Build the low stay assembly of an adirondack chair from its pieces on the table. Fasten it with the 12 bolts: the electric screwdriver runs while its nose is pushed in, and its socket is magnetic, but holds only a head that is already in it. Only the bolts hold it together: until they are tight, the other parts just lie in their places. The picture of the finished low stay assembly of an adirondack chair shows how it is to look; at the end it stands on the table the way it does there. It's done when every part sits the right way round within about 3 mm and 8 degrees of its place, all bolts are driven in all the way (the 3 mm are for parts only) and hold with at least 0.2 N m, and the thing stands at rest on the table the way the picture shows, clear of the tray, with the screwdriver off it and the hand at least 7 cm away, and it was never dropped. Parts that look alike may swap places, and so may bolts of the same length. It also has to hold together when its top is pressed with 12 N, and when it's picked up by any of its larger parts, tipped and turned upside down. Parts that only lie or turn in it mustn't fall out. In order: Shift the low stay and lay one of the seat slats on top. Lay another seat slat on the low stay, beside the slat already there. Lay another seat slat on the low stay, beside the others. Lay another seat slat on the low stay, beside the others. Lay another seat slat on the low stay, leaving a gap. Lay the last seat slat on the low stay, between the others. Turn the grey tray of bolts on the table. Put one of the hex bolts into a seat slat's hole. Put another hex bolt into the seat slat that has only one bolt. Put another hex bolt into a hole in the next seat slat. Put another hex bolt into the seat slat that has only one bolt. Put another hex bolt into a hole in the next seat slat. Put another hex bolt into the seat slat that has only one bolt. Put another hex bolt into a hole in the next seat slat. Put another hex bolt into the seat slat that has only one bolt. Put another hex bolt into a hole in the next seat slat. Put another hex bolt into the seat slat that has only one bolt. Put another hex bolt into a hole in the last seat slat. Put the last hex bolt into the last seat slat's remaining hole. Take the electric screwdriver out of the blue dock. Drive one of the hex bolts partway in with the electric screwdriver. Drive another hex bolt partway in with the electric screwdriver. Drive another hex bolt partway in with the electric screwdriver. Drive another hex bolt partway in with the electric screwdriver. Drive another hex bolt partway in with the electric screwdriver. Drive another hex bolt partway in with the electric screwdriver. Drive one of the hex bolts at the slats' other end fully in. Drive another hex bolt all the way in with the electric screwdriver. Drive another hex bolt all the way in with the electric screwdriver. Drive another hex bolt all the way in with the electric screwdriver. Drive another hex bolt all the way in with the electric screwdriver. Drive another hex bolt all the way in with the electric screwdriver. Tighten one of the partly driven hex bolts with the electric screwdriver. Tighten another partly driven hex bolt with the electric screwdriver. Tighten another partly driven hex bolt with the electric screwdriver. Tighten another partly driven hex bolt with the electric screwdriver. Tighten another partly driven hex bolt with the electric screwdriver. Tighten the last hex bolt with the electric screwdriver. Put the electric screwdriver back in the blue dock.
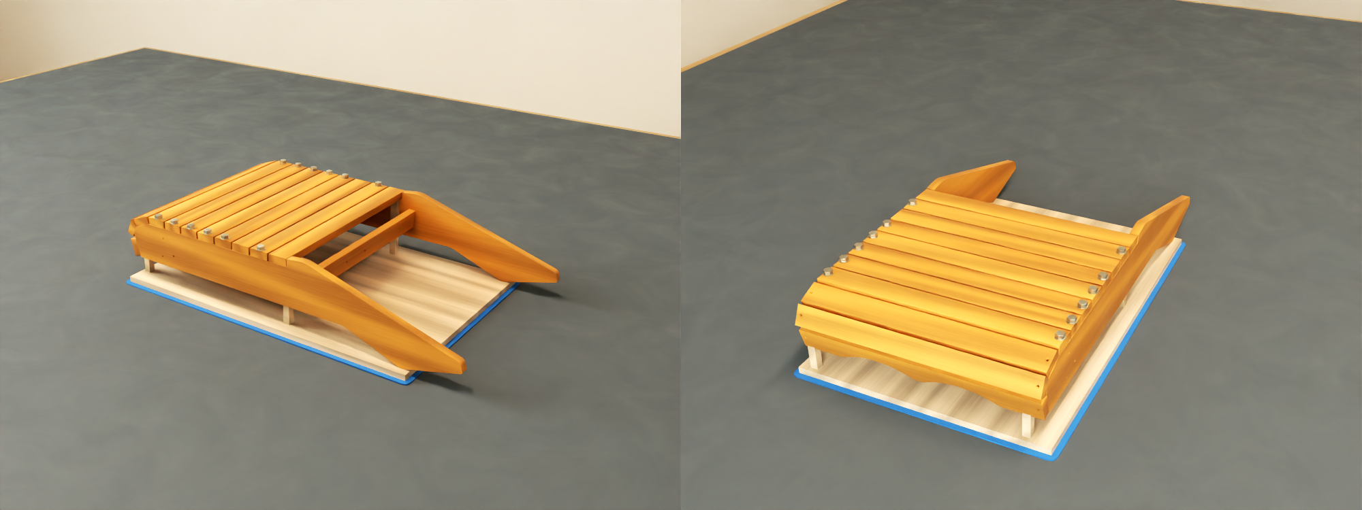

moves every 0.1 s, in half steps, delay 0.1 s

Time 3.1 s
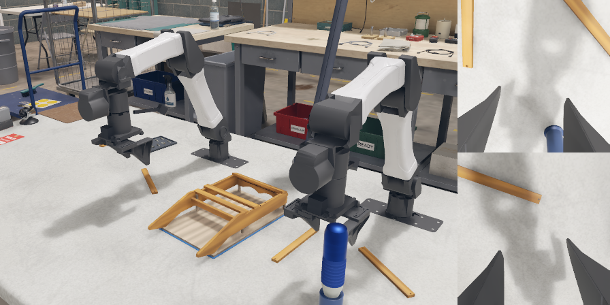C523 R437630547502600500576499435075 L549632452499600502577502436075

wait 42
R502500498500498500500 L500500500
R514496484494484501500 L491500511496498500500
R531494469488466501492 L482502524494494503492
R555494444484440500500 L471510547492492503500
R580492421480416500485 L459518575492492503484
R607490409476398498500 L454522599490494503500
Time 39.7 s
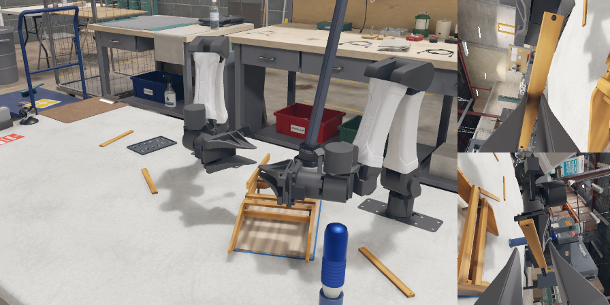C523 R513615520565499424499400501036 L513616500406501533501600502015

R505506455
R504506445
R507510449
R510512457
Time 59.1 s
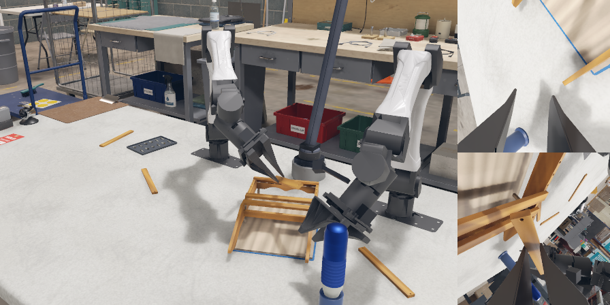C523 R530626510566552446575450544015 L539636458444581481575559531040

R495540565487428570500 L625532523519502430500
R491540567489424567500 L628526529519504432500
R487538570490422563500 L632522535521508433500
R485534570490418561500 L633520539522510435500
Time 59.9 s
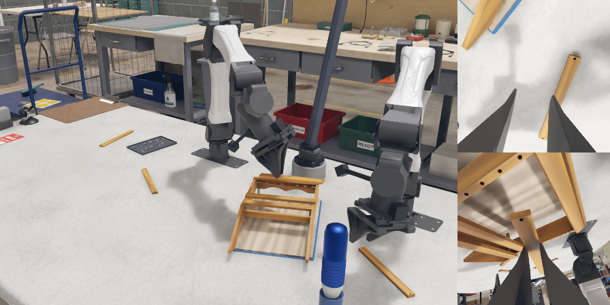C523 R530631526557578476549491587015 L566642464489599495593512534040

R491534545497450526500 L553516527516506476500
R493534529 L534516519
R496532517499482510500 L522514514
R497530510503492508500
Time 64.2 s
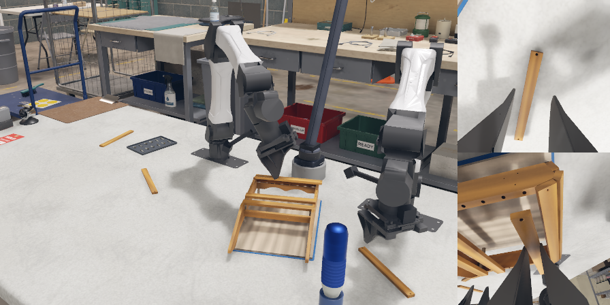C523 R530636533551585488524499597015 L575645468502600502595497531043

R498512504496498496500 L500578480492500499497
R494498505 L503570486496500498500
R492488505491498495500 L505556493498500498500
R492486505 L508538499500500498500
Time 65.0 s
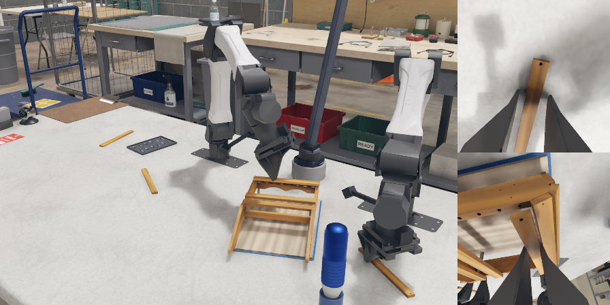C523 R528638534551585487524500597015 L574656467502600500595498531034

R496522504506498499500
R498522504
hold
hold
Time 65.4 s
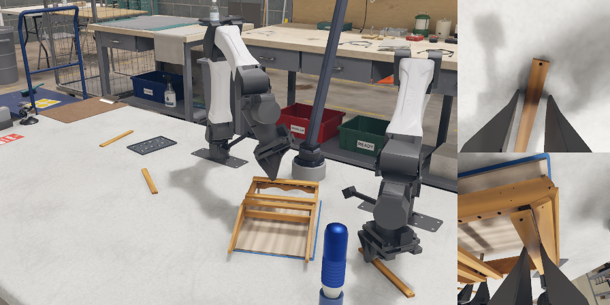C523 R528638535551585488524500597015 L574656467502600500595498531034

hold
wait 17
R498516502504498498514 L508508501500500498500
R500508500502500498504 L502492496494500501500
R500500498500500500500 L495480490488500505500
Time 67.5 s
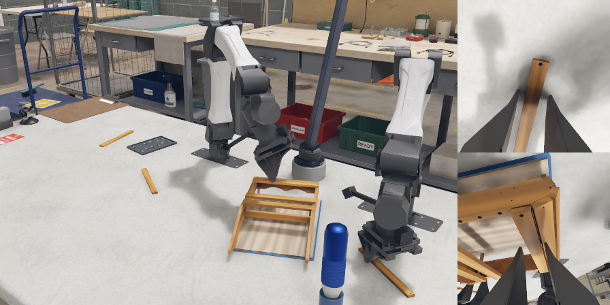C523 R528638535551585488524500597025 L574656467502600501595498531034

R500498498 L495476490
L495480490
L500496496498500500500
L504512504506498497500
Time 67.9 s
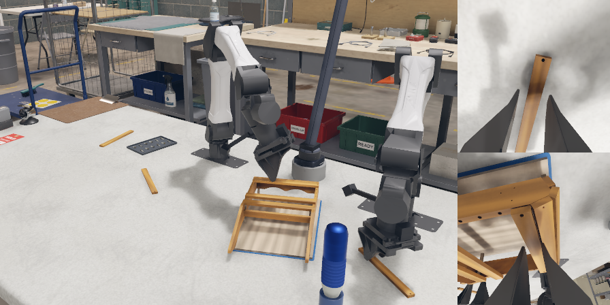C523 R528638535551585488524500597019 L574654466500600497595501531034

L505516506
L505516506508500495500
L504514504
L504510502504500498500
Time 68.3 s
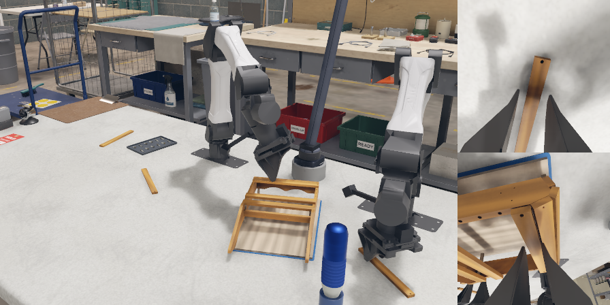C523 R528638535551585488524500597019 L574655467501600499595499531034

hold
hold
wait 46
R500496500498500500500 L502504500502500498476
R500484498494500499500
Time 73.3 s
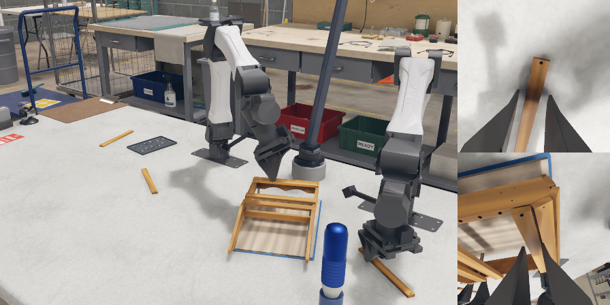C523 R528638534551585487524500597019 L574655467502600500595498531034

R500472498490500497500
R500466498
R498462498488500497500
R492460499 L502506500502500500494
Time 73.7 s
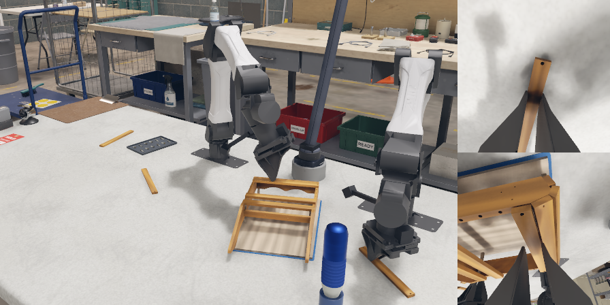C523 R528637534551585487524501597019 L574655467501600500595499532015

R482460498494502501505 L502500500
R459462494497508506500 L504482500500500498500
R435460489499514512500 L502462502498506498500
R400460482498522516500 L491442511498520498500
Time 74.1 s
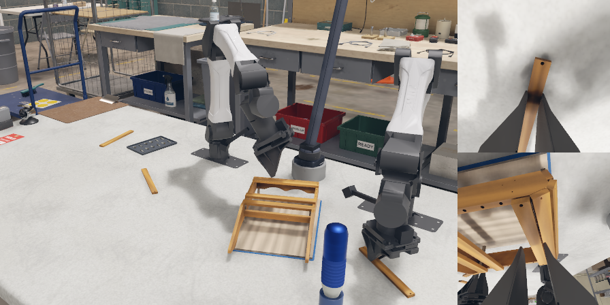C523 R526634535551585485526502597024 L574655467502600500595498532015

R372464483498530522504 L476426519498540498500
R348470491500534524500 L455414531498564500500
R337472503503538526504 L439416548500588500500
R335472515505538526500 L433424569506606495500
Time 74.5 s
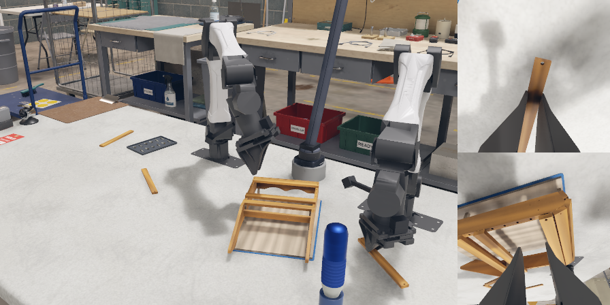C523 R513632532543588480537502593028 L571649469502600499598498521015

R338472527505538526504 L432432583509618493500
R343470538507536525500 L435434591507624493500
R346472550509536525503 L437438595505624493500
R350482566513534525500 L444450598503624494500
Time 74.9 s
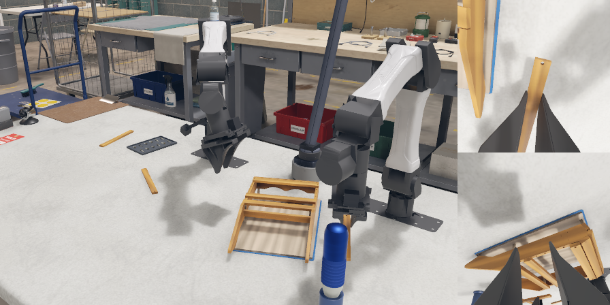C523 R488631535528593476558503582039 L558638480501600499593499464015

R353494579516534522500 L448460600504622496500
R358504587518534522500 L452474601502622496500
R363512592518534520500 L454486601500622498500
R367524596518534520500 L456496605498622502500
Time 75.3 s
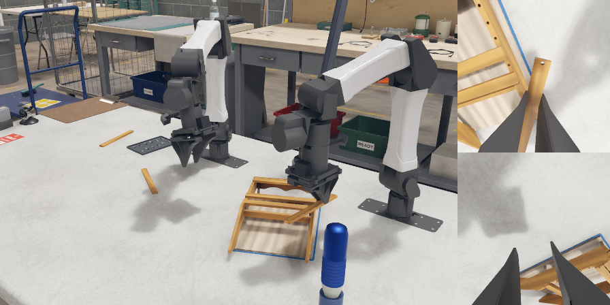C523 R469630542517596477571504571039 L550633494500600499564499423015

R373530599516534520504 L457502609498620504500
R380532607518534518500 L463502608499614506500
R391532612518534518500 L468506602499604506500
R403530616518534516497 L480516582498584502500
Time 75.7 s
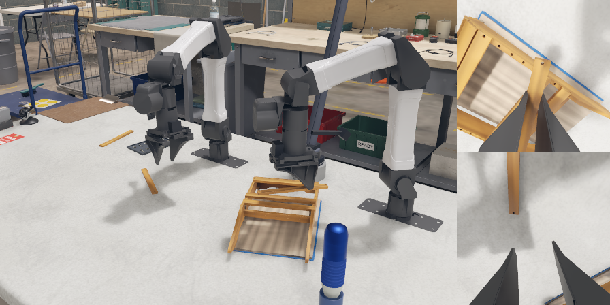C523 R451635555507599484583503556043 L545633511500600500513500401015

R416530619518532514500 L494524559500560498500
R435528613517528512500 L501526534498536496500
R450522598515524511500 L505526514497518494500
R467516570511516507500 L508524503
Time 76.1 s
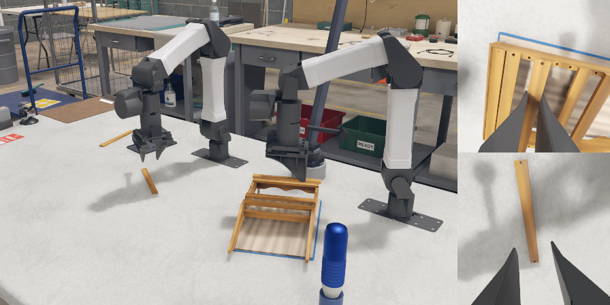C523 R438641574501600494593501537040 L544634523499600500477500403015

R478508542505510506500
hold
hold
R495500507
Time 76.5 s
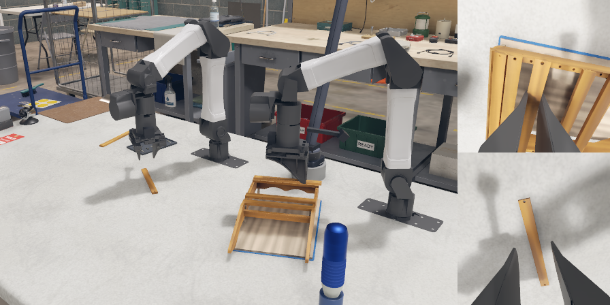C523 R436642580500600498595501531040 L544635523500600500476500403015

hold
hold
hold
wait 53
R494500505500498504503
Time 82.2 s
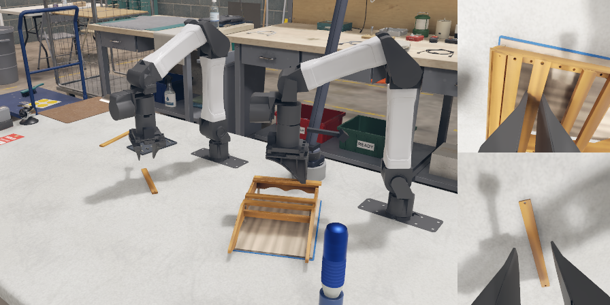C523 R436642580500600498595501531040 L544636523500600500476500403015

R492516503 L502516504500500498500
R488536501502498504493 L503522510502498498500
R488554497 L503530514504496498500
R489570493502496504500 L506534516
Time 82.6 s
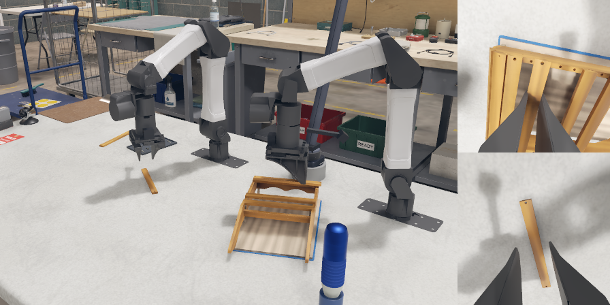C523 R436644580499600497595502531036 L544636523500600500476500403015

R491576495504496502500 L506534518
R494572497
R496556500504496502500 L492516519504498500500
R498542500504496502503 L478504522504498504500
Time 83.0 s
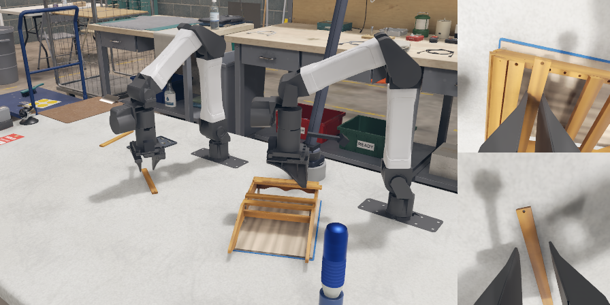C523 R436653580501600499595500532036 L545639524500600500477500403015

R500530502 L474500523
R502522504504496500500 L472498523
R504516504504496500495 L472498521505500506500
hold
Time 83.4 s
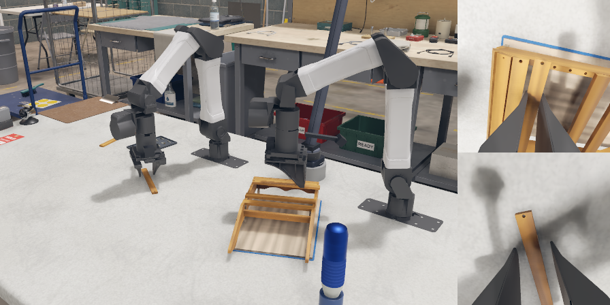C523 R435656580500600499595500532039 L543639525500600500477500403015

L483500512
L483502510502500504500
hold
L485500508
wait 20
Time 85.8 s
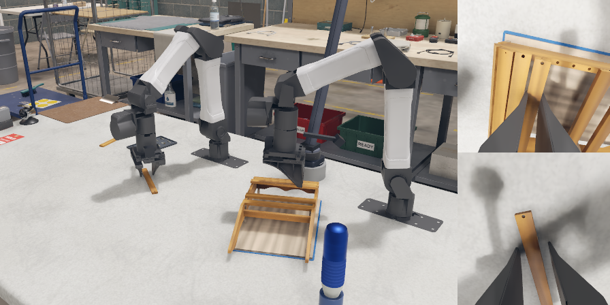C523 R435656580500600499595500532034 L542639526499600501477500403015

hold
R502510504 L487500507502500502514
R498498500500498504500 L490500505500500502504
R493480495495500509500 L498500500
R491474493491500511500 L500500498
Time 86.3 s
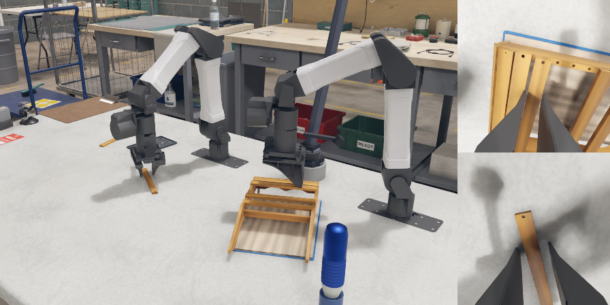C523 R435656580500600499595500532034 L542639526499600501477500403019

R491472493
R493486495495500507500
R502506502502500498500
R504520504505500493500
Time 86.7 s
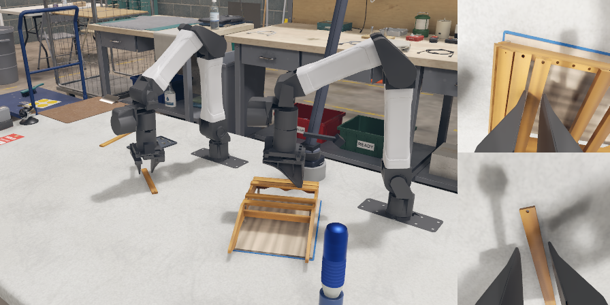C523 R435654579497600496595504532034 L542639526499600500477500403019

R507522505507500491500 L500500502
hold
hold
hold
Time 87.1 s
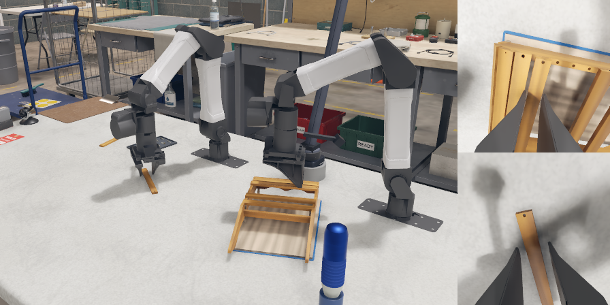C523 R435656580500600499595501532034 L542639526499600500477500403019

hold
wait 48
R500504500502500500476 L498494500502500504500
L498484500503500508500
L498476500503500512500
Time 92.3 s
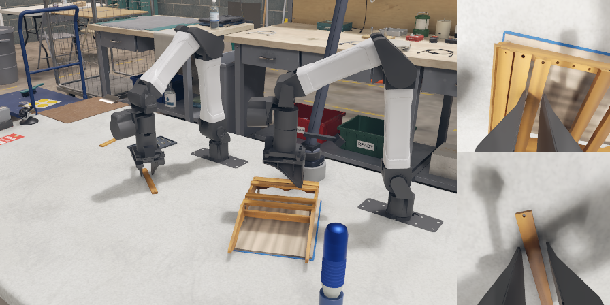C523 R435656580500600499595501532019 L542639526499600501477500403019

L496472502503500514500
L496466498503496514500
R500504500502500498494 L497464494501490508500
R500492500502500500500 L494470482500478502504
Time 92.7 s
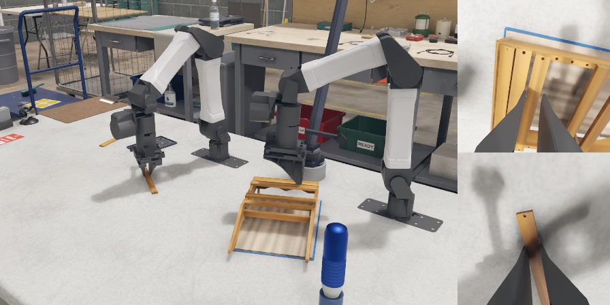C523 R435656580500600499595501532015 L542637525494600501477500403019

R500472498500498502500 L486478465500460496500
R503452490500496502500 L474482440499436494500
R508434477500494502500 L465490415499414494500
R515424454500490502500 L463498393501396492500
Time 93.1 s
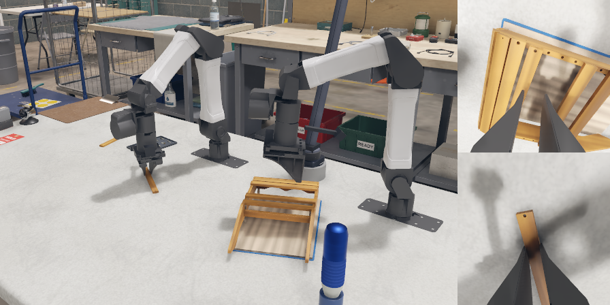C523 R436655580501600500595499532015 L540634521494600501493500400023

R527428429504482498500 L467504375501384494500
R543438409508476495500 L474504362502380496505
R559446391509470493500 L481504355500378496500
R575456384509468493500 L493504350500380496500
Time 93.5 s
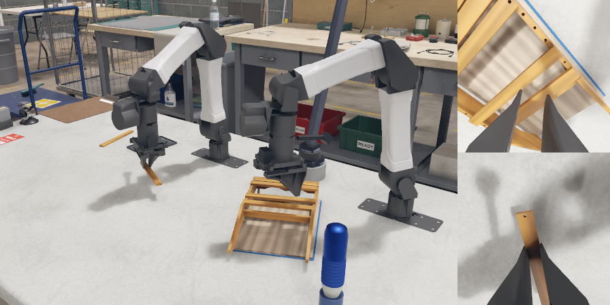C523 R438644569500600498591501542015 L535635502497600499544501410028

R587458387509466493500 L504506347502382496500
R598456394508468495500 L517508348502384496500
R602452399508468497500 L531510350502386496500
R611456404506468497500 L542512355502390496505
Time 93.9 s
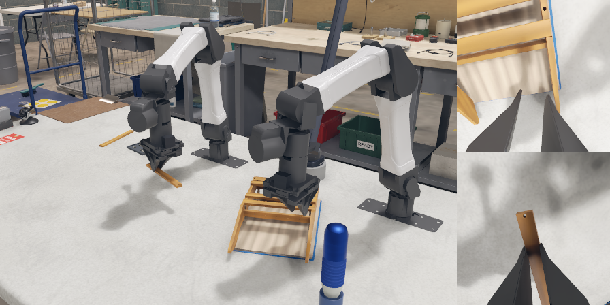C523 R449638550501600499580499559015 L536636480498600498584501446028

R618464412506468497500 L552512360502392496500
R625474421506468497500 L560512363502396496500
R633484428506468497500 L571512364502396496500
R640492435506468497500 L579512367502398496500
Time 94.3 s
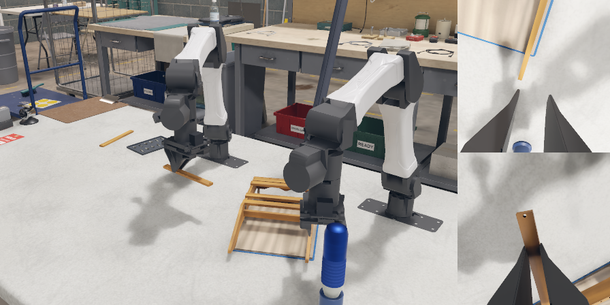C523 R466633535502600498568500574015 L544637459500600498600500493033

R647498445504468498500 L589512372502400496500
R652500456504468498500 L598514379502402496505
R654500468504468498500 L607516387502404496500
R657502478504470498500 L616516394502406496500
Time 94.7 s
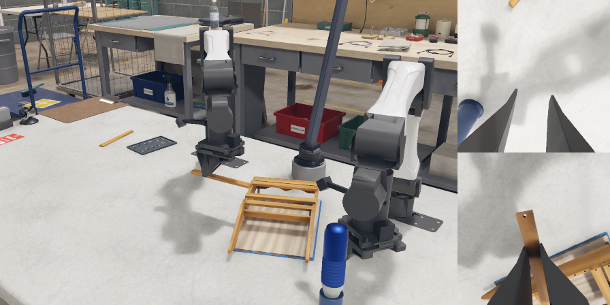C523 R487632526503600498552500585015 L557639441501600498592500538038

R658506490504470500500 L622514399502408496500
R653510500506472499500 L627512407502410496500
R648516509506472499500 L632512416502412496500
R632518509504476498500 L639514425502414496500
